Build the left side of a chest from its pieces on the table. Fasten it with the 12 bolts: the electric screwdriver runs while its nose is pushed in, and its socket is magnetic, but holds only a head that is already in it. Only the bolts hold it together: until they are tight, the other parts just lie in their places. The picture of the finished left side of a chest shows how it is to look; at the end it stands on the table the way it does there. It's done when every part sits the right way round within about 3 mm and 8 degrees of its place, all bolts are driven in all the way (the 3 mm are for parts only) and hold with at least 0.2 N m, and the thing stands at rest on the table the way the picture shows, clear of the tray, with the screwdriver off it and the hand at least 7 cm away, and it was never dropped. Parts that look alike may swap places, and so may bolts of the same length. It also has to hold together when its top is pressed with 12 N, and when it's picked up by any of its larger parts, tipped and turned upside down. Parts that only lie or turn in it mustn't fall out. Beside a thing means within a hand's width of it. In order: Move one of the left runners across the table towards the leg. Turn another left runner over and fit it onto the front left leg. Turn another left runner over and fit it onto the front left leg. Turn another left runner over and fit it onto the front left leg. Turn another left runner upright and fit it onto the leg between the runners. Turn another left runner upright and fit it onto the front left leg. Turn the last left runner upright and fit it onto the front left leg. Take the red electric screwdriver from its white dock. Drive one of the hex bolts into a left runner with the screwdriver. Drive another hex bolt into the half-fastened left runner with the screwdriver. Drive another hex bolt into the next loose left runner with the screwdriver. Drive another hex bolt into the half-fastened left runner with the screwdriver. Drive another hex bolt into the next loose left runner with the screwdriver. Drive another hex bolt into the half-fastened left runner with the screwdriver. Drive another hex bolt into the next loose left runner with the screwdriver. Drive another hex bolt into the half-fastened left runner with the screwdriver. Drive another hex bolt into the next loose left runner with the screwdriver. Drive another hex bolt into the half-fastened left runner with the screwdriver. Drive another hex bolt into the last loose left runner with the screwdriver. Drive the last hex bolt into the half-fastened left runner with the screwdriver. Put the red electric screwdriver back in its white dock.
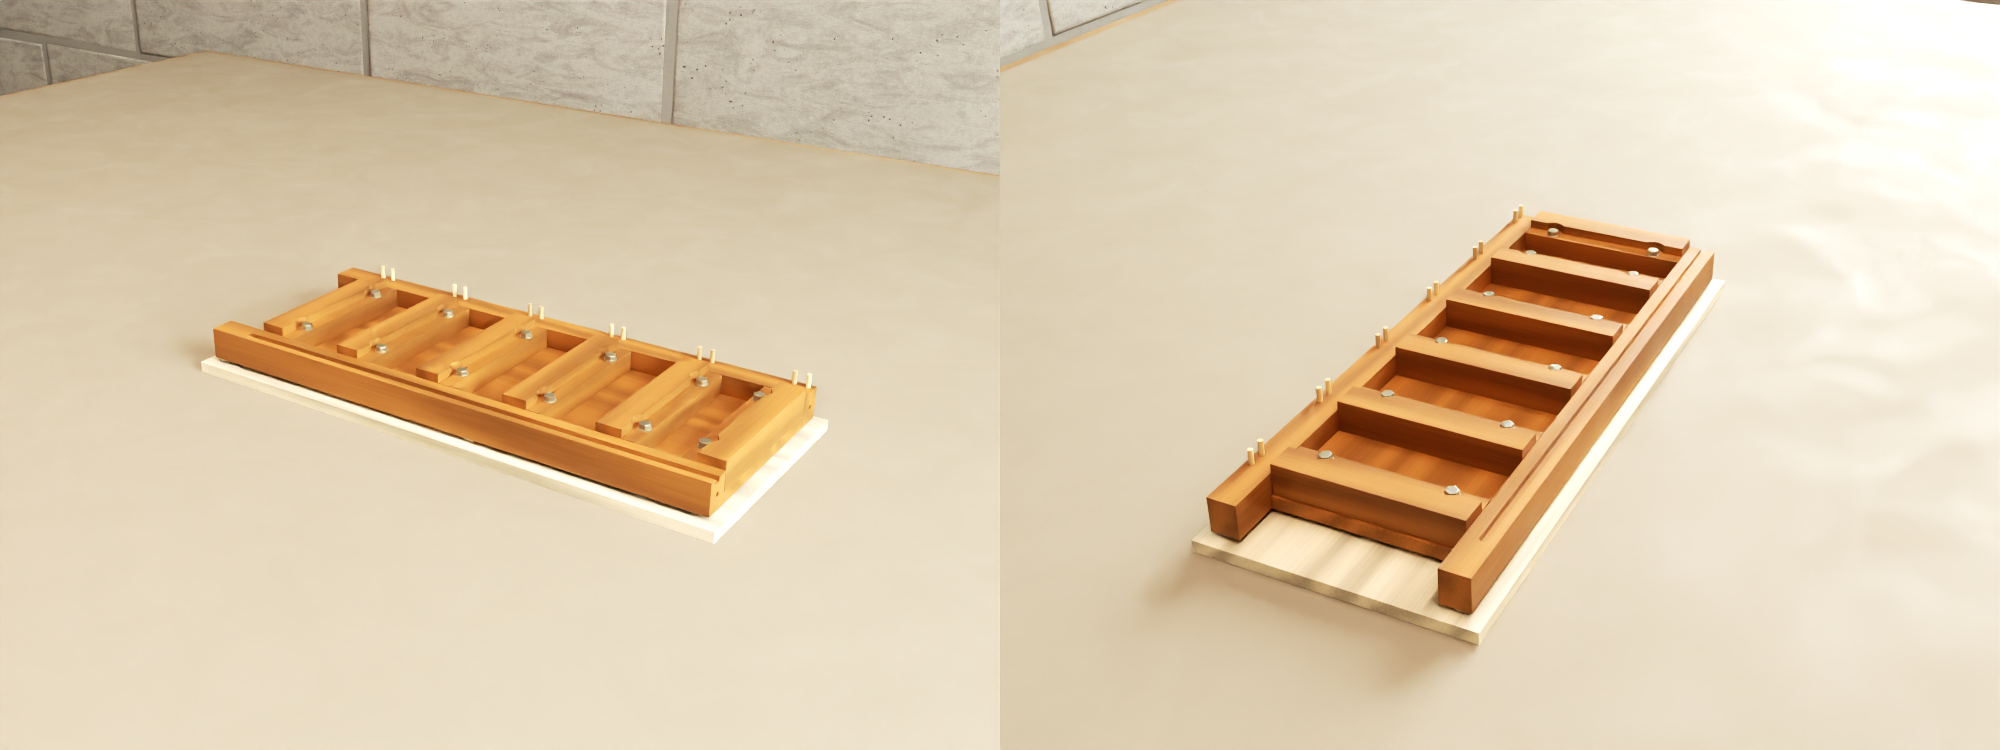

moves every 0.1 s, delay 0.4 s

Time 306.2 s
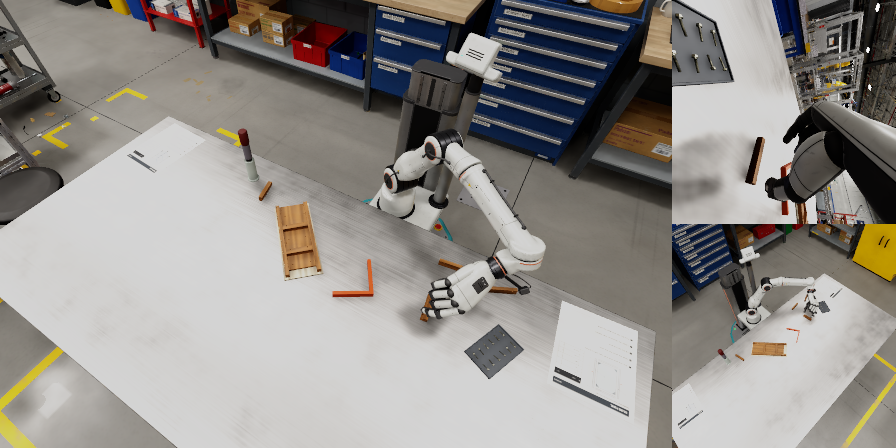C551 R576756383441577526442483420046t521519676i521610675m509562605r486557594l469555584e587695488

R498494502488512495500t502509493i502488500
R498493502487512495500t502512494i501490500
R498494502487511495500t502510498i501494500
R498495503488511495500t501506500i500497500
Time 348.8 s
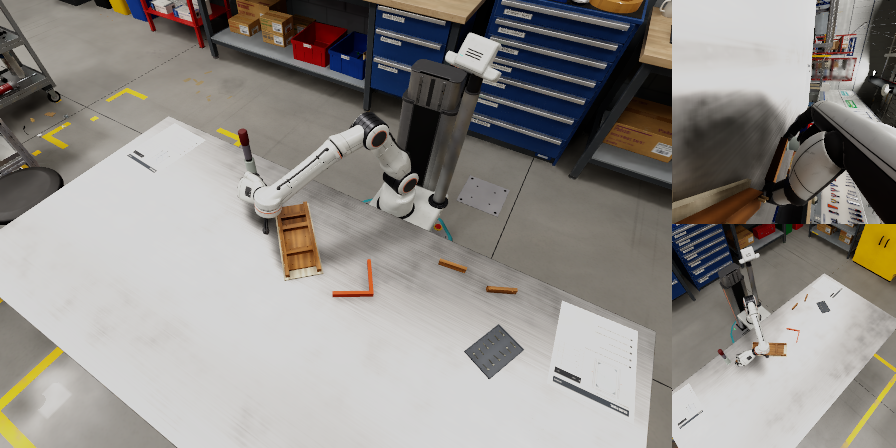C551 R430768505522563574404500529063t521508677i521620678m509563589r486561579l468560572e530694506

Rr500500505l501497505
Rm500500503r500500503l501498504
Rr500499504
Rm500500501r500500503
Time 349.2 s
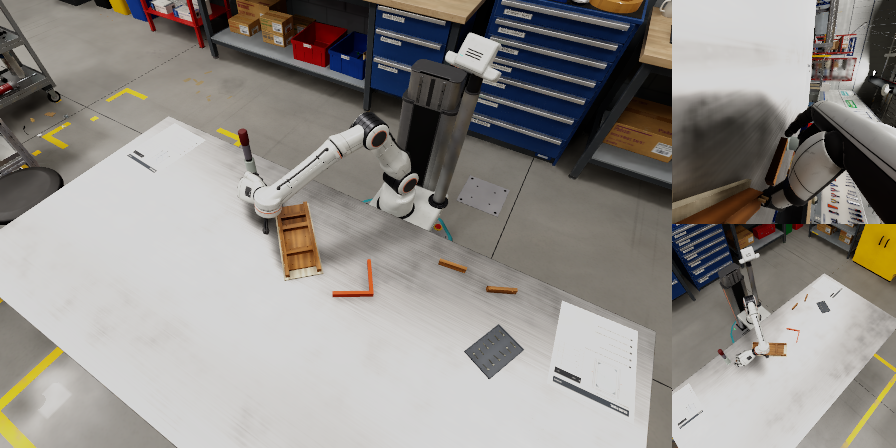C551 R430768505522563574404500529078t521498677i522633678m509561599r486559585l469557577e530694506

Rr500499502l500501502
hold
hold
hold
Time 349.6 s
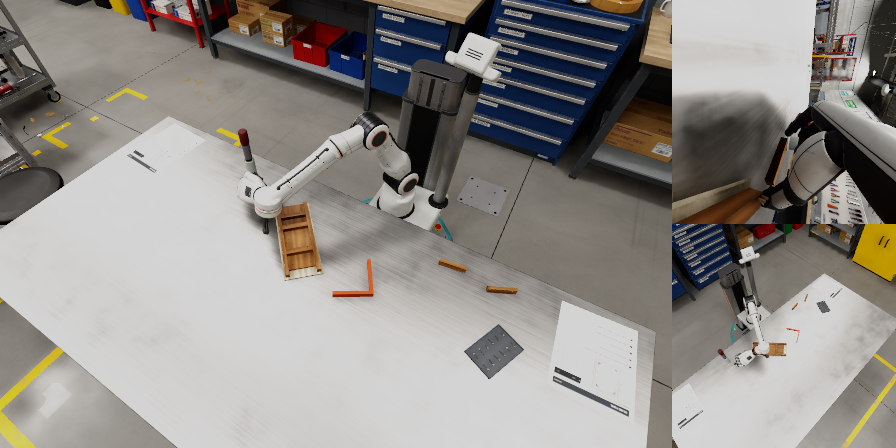C551 R430768505522563574404500529078t521499677i522634678m509562605r486557593l470555584e530694506

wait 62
R501496501
R502488502
R506481503499501501500
R515478505499503503500
R523479507498504504500t500505500i500495500
R526482508497505505500t500510500i500490500
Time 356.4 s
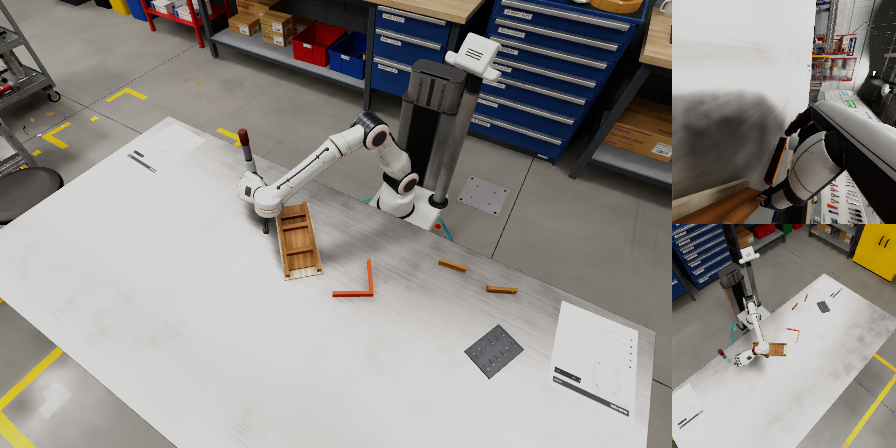C551 R431767506522563574404500529078t521499677i522634678m509562605r486557594l470555584e530694506

R525486508496507507500t500512500i500488500
R519490507496509509500t500512500i500488500
R513492506495511511500t500511500i500488500
R509494504494512511500t500510499i499488494
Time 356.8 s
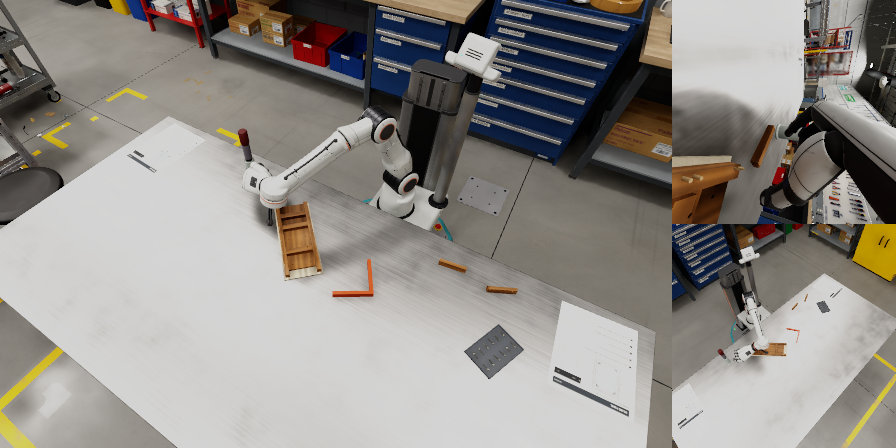C551 R438759508522566572406496533075t521501677i522632678m509562605r486557594l470555584e536690510

R507495504493513511500t500509495i500488487
R506496504494512512500t500509488i502488479
R507495504494512512500t501509483i502490484
R508494503494512512500t500504490i502490492
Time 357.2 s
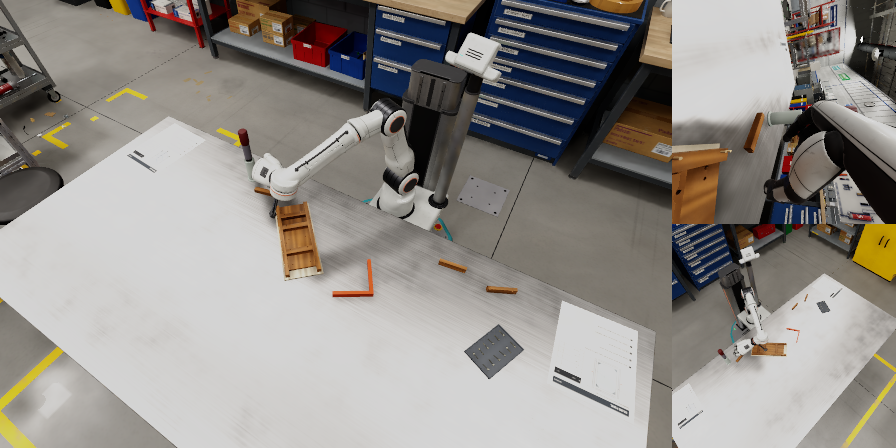C551 R445755510521575563413485547052t522516677i522616678m509562605r486557594l470555584e544686514

R509494504494512512500t501504490i501490499
R510495504494511511500t501508494i501488500
R510496505494511511500t502512495i501493500
R508499504494512512500i501494500
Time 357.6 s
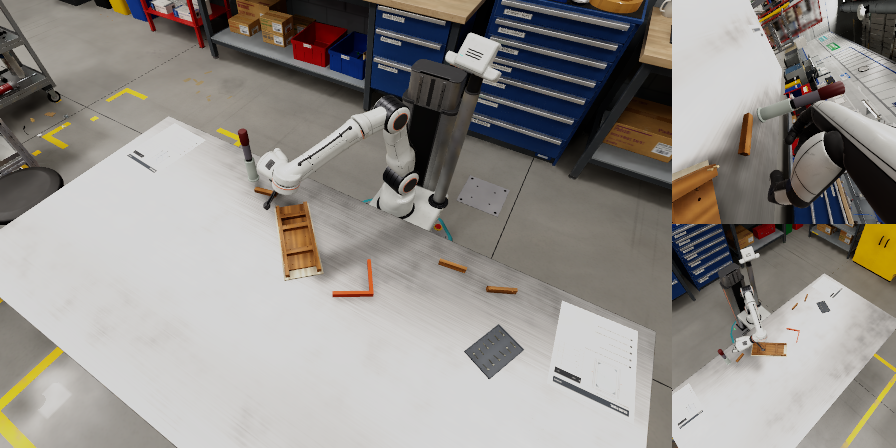C551 R447754510516584551427475564031t523528662i523599657m509562605r486557594l470555584e547685517

R505500503494512512500t501507499i501496500
R503501502494511511500t500506499
R501501501494512512500t500502499i500499499
R499501501494512512500i500496498m500500499r500500499l500500499
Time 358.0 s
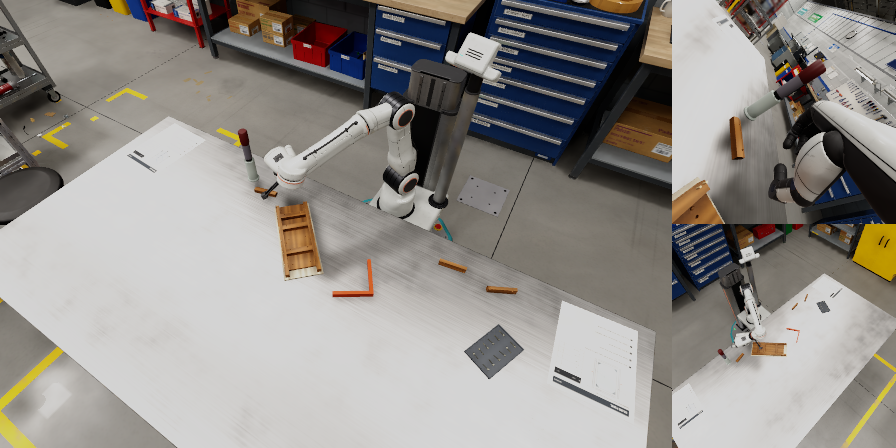C551 R450753511508591541445470578016t524538655i525589657m509562605r486557594l470555584e551684520

R496502500493511512500t501503498i501493497m500500496r500500496l501501497
R494502499493511512500t501506497i501491496m500500495l501501496
R494502499494512512500t501507497i501493497m500500495r500500496l501501496
R495502499494511511500t500505499i500497499m500500495r500500496l501501496
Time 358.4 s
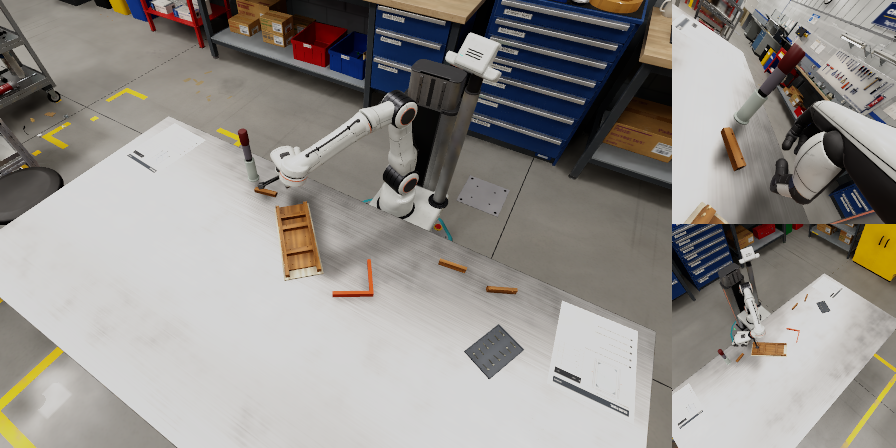C551 R450753511496595532466469589009t524544654i526585657m509562605r486557594l470555584e553683521

R496501500493511512500t499500503i498507504m500500503r500500503l500500503
R496500501493512512500m500500503r500501505l499500504
R497500500494512512500i499507503
R498501499494511512500m500500503r500500502l500499502
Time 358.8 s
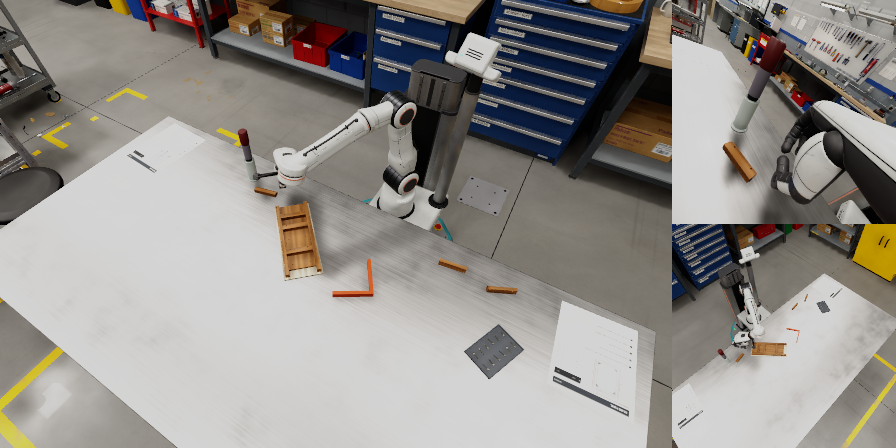C551 R447754510483596524488474596000t525549651i527577653m509561599r486557589l470556580e552683521

R496502499494510512500m500500503
R491502498494510511500m500500503l501499501
R487503496495509509500m500501502
R482505495496506506500
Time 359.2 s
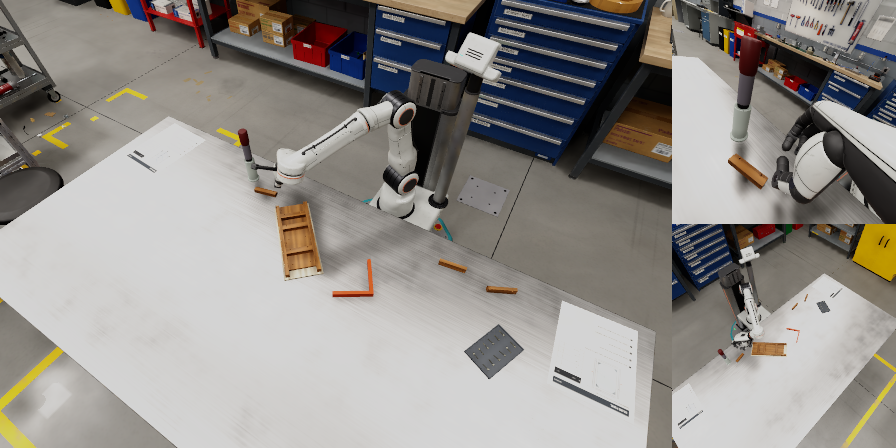C551 R444754510469593519510483598003t524549655i525584657m509561601r486558593l469556583e552683521

R479508495497504505500
R479511495498503504500
R482513496498502503500
R489514498
